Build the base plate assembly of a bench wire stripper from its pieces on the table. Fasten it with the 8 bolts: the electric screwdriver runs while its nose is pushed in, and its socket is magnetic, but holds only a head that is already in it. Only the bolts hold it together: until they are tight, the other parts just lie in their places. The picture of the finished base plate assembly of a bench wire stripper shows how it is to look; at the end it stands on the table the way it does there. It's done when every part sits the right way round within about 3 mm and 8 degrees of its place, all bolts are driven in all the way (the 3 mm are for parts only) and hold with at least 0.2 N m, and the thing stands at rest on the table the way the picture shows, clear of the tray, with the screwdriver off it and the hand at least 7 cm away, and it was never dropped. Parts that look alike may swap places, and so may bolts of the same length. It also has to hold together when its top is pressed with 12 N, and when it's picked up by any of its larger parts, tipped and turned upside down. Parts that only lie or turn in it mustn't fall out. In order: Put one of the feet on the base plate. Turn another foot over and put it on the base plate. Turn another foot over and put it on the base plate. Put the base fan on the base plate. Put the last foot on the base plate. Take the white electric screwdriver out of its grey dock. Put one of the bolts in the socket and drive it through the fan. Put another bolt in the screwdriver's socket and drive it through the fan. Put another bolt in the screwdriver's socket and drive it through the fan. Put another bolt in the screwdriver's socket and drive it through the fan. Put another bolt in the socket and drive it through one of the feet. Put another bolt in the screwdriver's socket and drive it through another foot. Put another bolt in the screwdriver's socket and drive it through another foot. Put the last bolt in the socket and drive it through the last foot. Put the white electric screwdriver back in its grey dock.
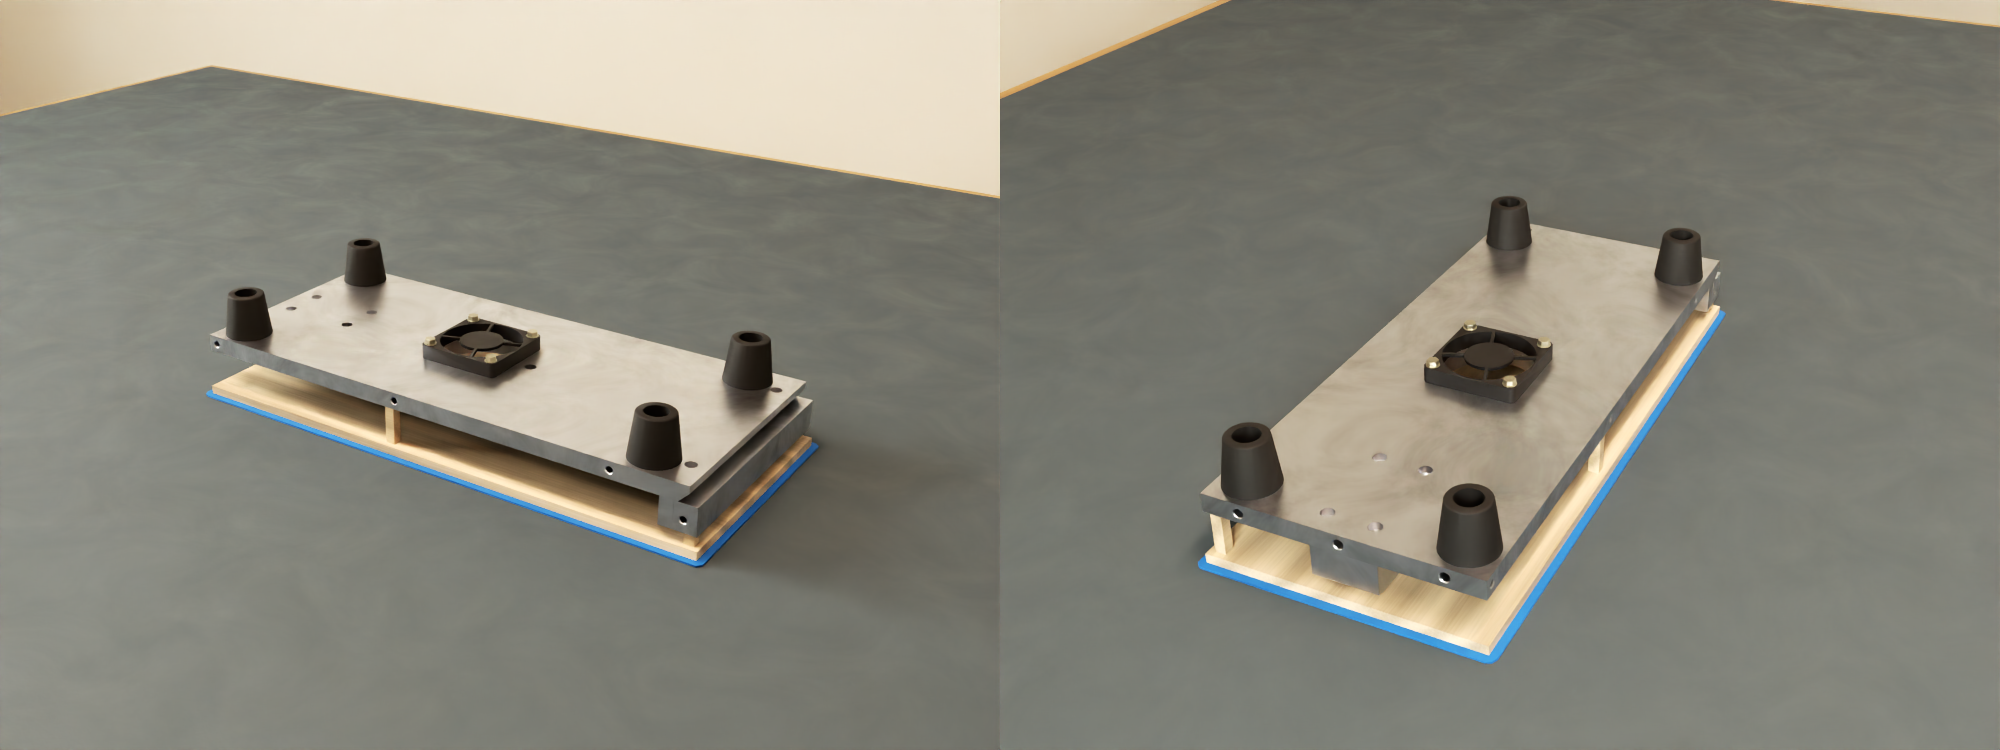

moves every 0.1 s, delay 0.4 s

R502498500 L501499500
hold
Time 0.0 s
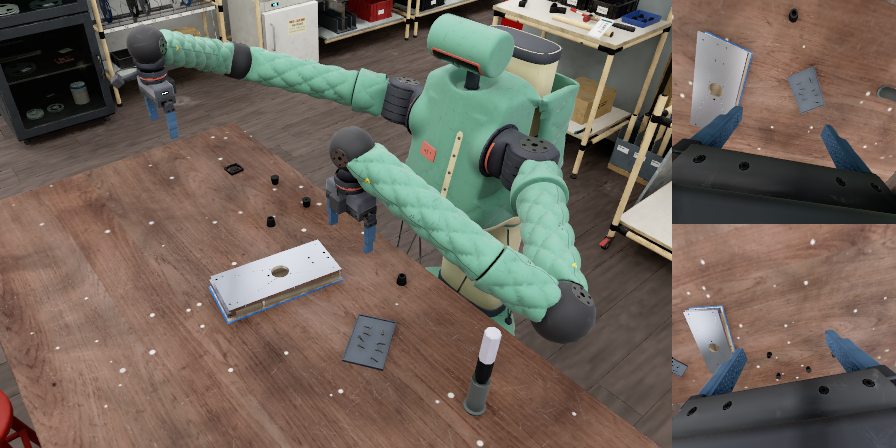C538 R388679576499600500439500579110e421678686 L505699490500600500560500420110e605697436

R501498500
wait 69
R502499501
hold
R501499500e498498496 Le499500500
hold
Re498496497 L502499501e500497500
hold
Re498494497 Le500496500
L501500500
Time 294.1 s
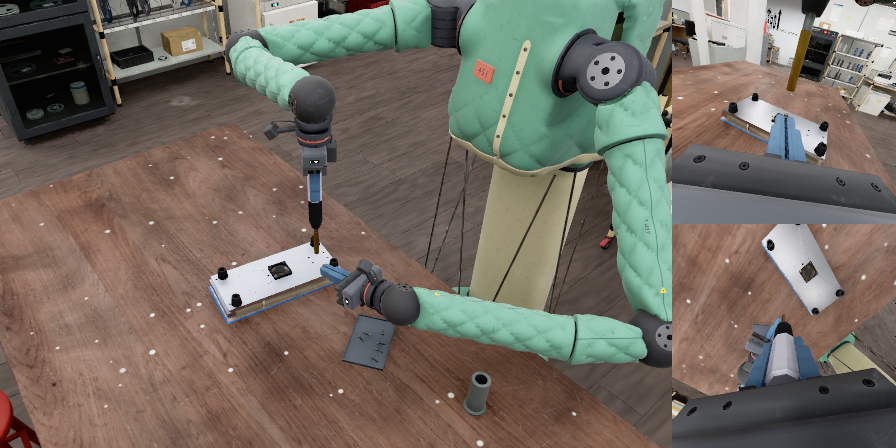C538 R487675496499600501494499600029e442642612 L490726494424513564565501576002e656715437

hold
hold
hold
hold
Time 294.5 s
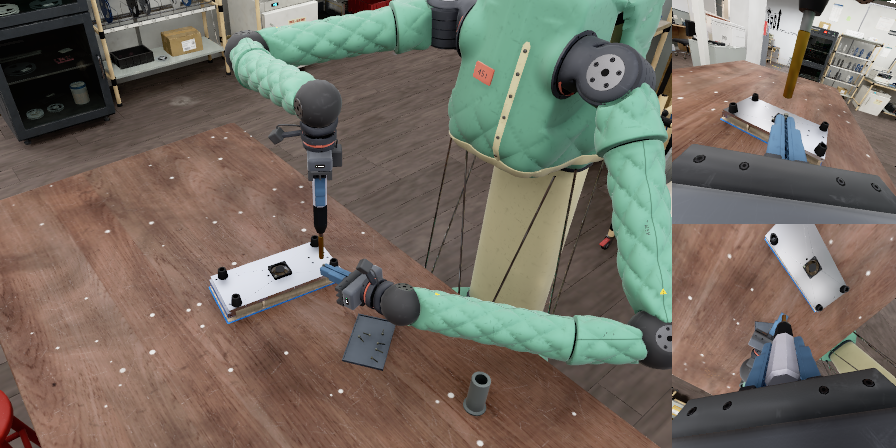C538 R489676493499600500494500600029e443641609 L490726494424513564565501576002e656716436

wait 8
R500498502
R500500502
R501503503
R502506503
R502508502
R502508501
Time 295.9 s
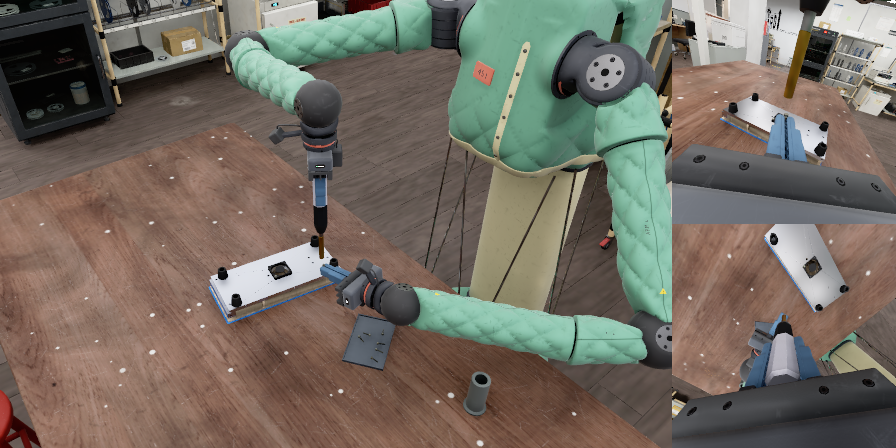C538 R489676493499600500494500600029e443641609 L490726494424513564565501576002e656716436

R502506501 L500498501
R501502501
R500500501500502500500
R499499500500510500500
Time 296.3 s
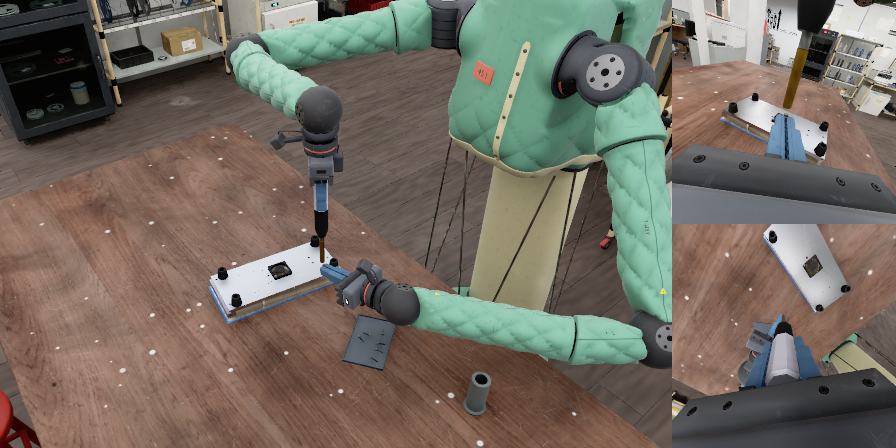C538 R490680494499600500494499600029e443643609 L490726494424513564565501576002e656716436

R499499500500519500500
R500499500500524500500
R502499502499525500500
R503500503499524500500
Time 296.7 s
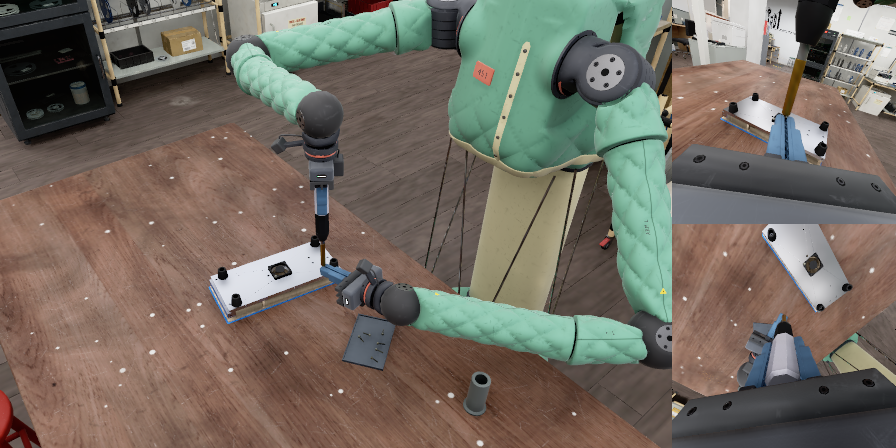C538 R490682493499600501497499600029e443644609 L490726494424514564565501576002e656716436

R502500504500524500500
R500500504500525500500
R499500503500525500500
R498499502500525500500 L501499502501500500500
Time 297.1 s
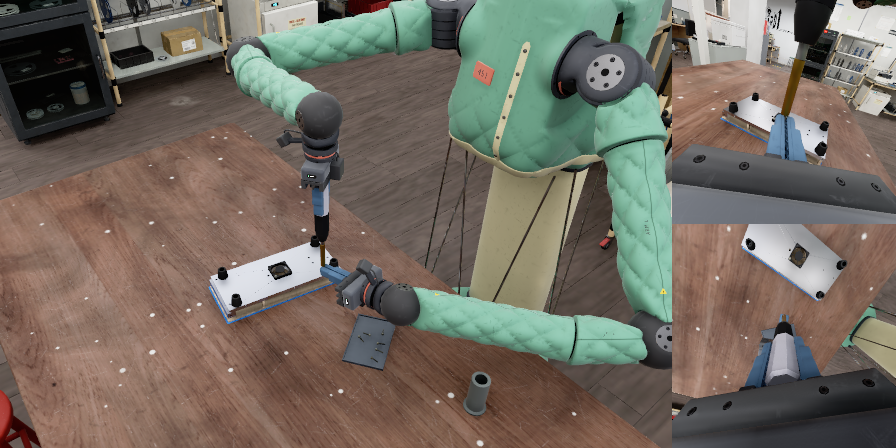C538 R490682493499600501532499595029e443645609 L490726494424514564565501576002e656716436

R498498500500525500500
R500498499500524501500 L501498501
R501498499500524501500
R501499501499525501500
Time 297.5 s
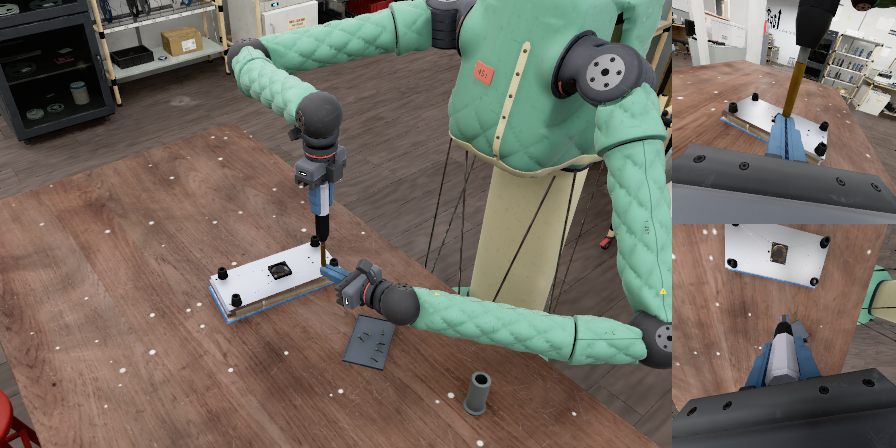C538 R490682494500600501564499577029e443647610 L490726494424513564565501576001e656716436

R500499503499522501500
R500498503499507501500
R500498502499493501500
R500499501500491501500
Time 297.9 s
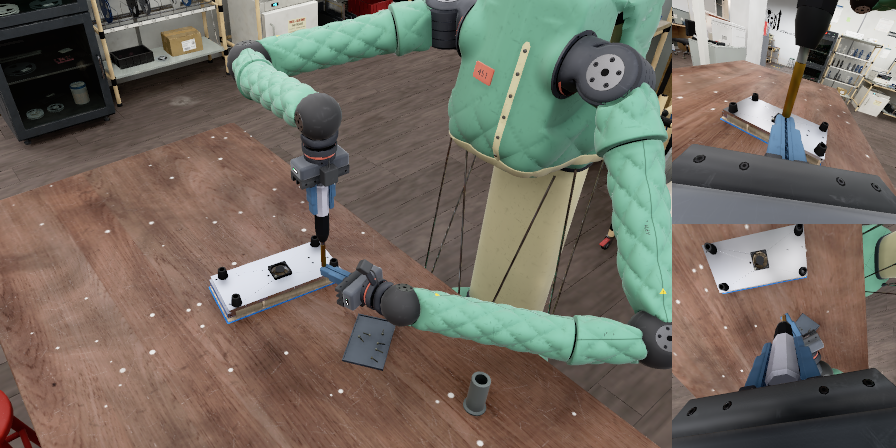C538 R490682493501600502587498549029e444648608 L490726494424513564565500576001e656716436

hold
hold
R500498502
hold
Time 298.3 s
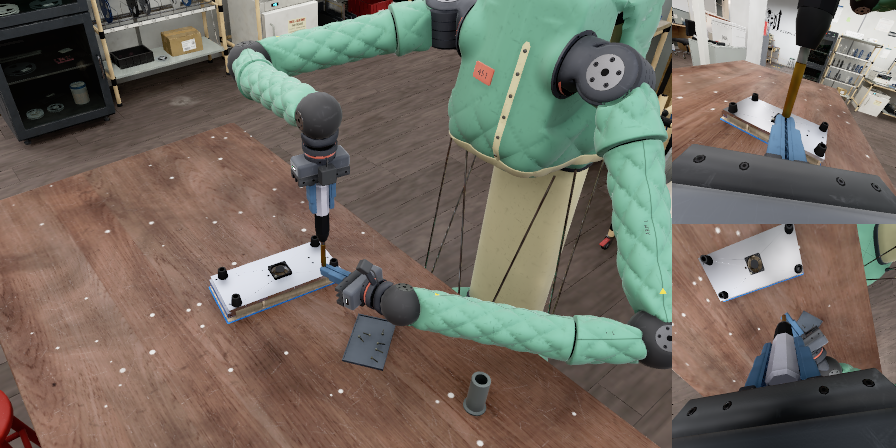C538 R490682493501600502590499543029e444648609 L490726494424513564564500576001e656716436

L500498502500500500514
L500498502500500500511
hold
L501499501
R500497501499500500500
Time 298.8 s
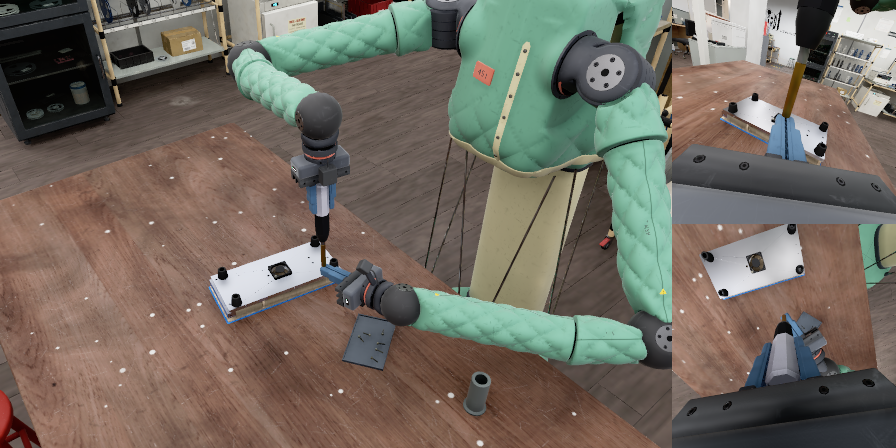C538 R490682493501600502589498545029e444648609 L490726494424513564565500576001e656716436

hold
hold
hold
hold
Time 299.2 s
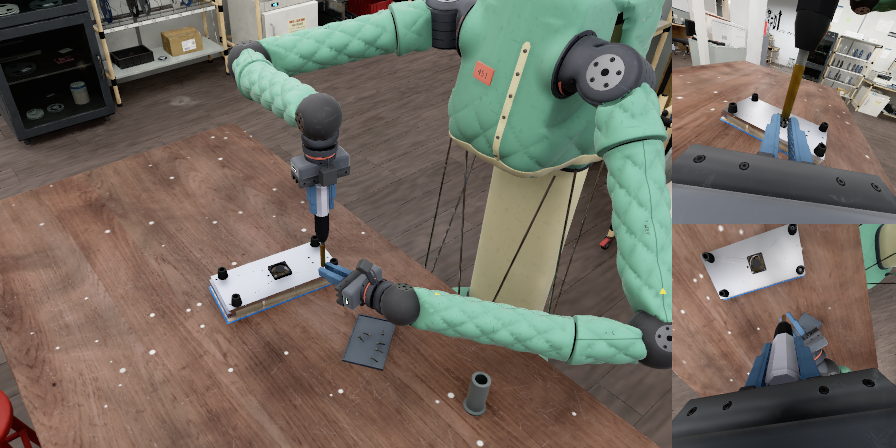C538 R490683493500600502589499545029e444648609 L490726494424513564564500576012e656716436

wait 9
L502498500499500501500
R500496502 L505498497
R498495505 L509499494498501499500
R495496508 L512500491496501497500
R490500515 L513505489491501493500
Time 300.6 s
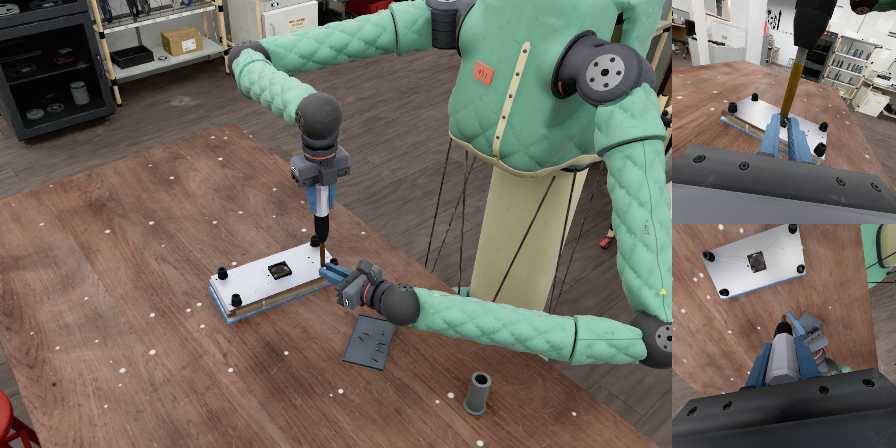C538 R490682493500600501589499545029e444648609 L490726494424513564565500576012e656716437

R485505522500499500500 L514511488486501489503
R480509531 L514515488482501484500e492455472
R478512536 L514520489479502481500e486462478
R476513538 L514521488476503479496
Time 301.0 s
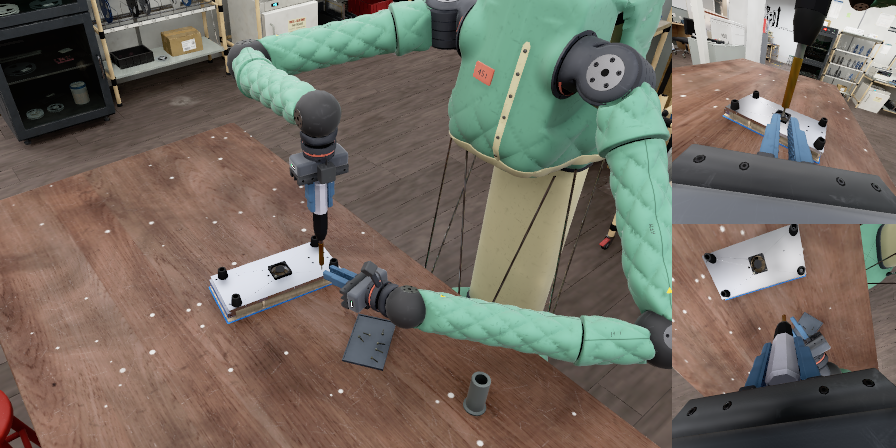C538 R488682495500600501589499545029e443648611 L493726491425516564565501576012e659713434

R475515538 L515522486475503477500
R473516538 L515521484474503476500
R475517537 L516522485475504476500
R478516533 L516521485475505475500
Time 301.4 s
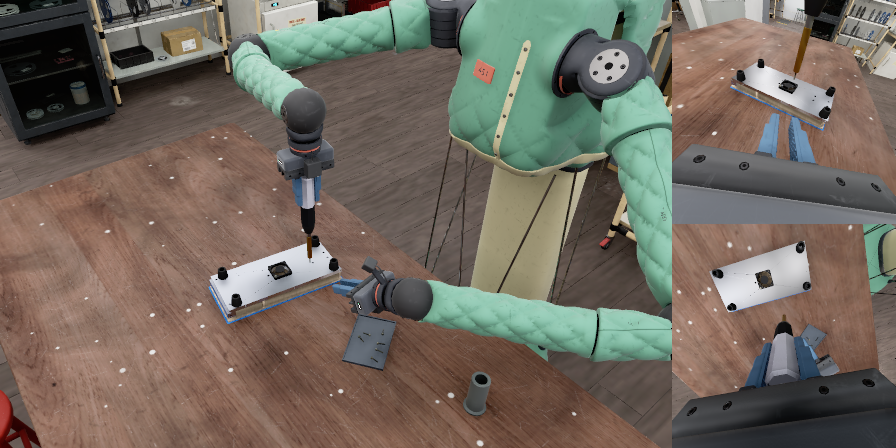C538 R480686506500600501589499546029e442649626 L499733486433546558567506574015e658695423

R481514527 L516520486476505475500
R487513518 L515519487478505476500
R494513508 L515519488481505479500
R499512503 L513519490485504483500
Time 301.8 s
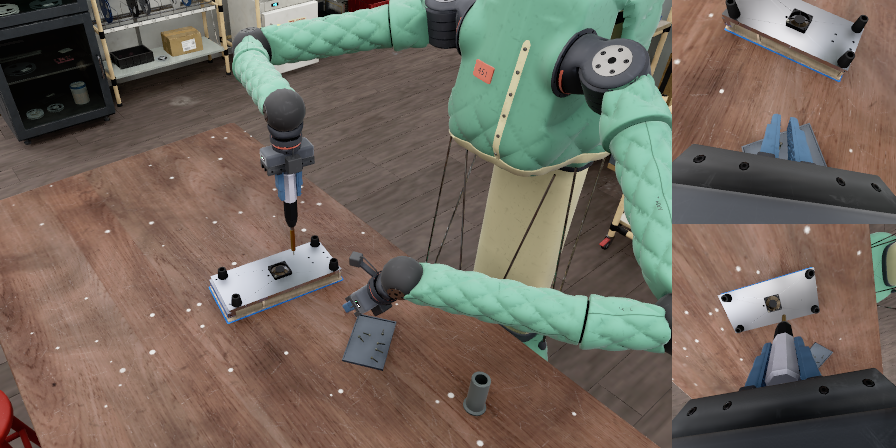C538 R469694522500600501589499546029e442652645 L506743479457583536573508568011e648684417

R501510500 L509517493490502489500
R501506500 L506512498496501494500
R502503500 L503508499
R502501501 L502504500
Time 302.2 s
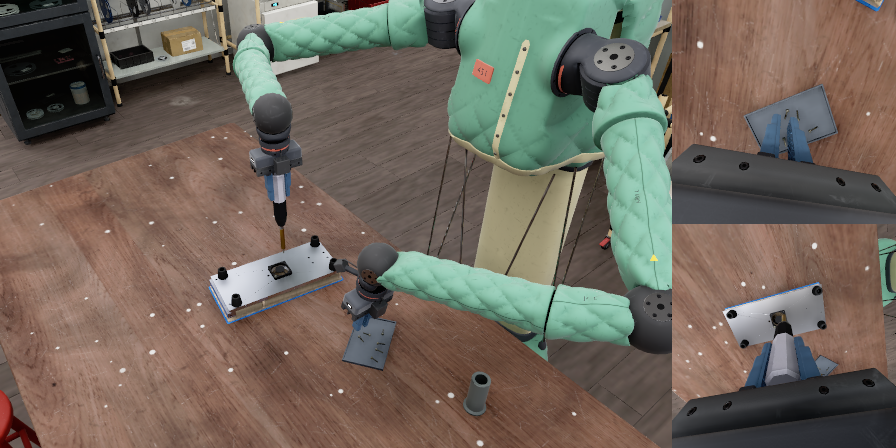C538 R463701530500600501589499546029e443654654 L512752472489599509579503561011e632679416

L501501501
hold
hold
hold
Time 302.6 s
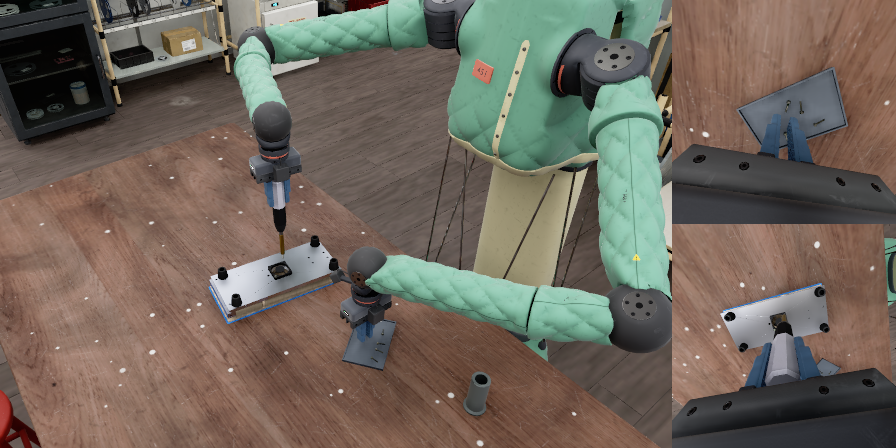C538 R463705530500600501589499546029e444655655 L514758470500600500581500559011e627680417

hold
hold
hold
hold
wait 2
